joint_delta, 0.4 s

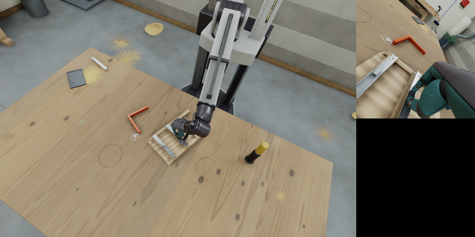R joints -14 77 208 -31 -99 123, 677 49 51, -2 -1 -100, -31 -95 1, 0, tips 15 35 122, 16 63 122, 7 32 70, -8 28 64, -17 31 57. Torso joints 660. Base. Camera 1120 234 943, -50 -21 -84, -50 86 7

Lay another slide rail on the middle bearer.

R500499500502503495500t502511496i501488497m500500500r500500499l501499501 B500500500
